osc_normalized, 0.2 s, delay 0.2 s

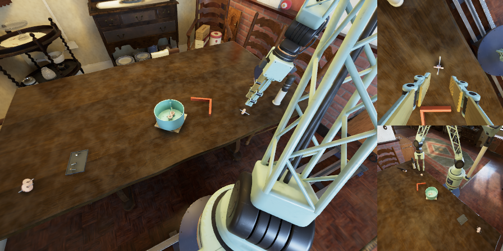R 467 -364 129, 13 18 -98, -76 65 2, 51. Base. Camera 49 179 670, 56 -25 -79, -41 -91 0

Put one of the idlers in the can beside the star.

[0.008, 0.004, -0.106, 0.008, 0.000, -0.013, 0.42, 0.000, 0.000, 0.000]
